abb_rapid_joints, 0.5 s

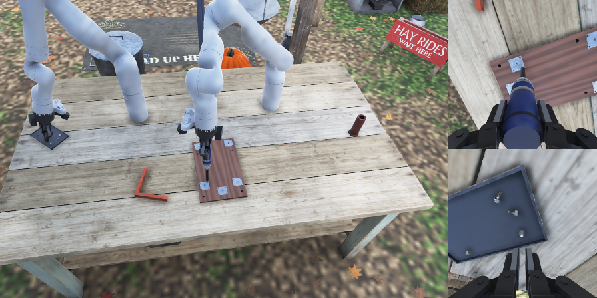R joints -78 31 -6 132 36 -1 156, 195 -712 812, 15 -28 -95, 88 48 0, 7. L joints 67 46 55 68 -36 82 -90, 490 -44 981, 1 1 -100, -96 29 -1, 34. Camera 1171 -114 1844, -61 12 -78, 15 99 3
T_ROB_R: MoveAbsJ [-78.4,31.5,-6.4,131.7,35.7,-1.0,156.4], vmax, fine, tool0;
T_ROB_R: g_MoveTo 6.7;
T_ROB_L: MoveAbsJ [66.6,46.3,54.9,67.8,-36.3,82.2,-89.9], vmax, fine, tool0;
T_ROB_L: g_MoveTo 34.2;

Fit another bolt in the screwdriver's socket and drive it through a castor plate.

T_ROB_R: MoveAbsJ [-75.3,32.5,-2.2,132.9,35.5,-4.9,156.5], vmax, fine, tool0;
T_ROB_R: g_MoveTo 8.3;
T_ROB_L: MoveAbsJ [66.5,46.3,54.9,67.6,-36.2,82.4,-89.9], vmax, fine, tool0;
T_ROB_L: g_MoveTo 0.5;
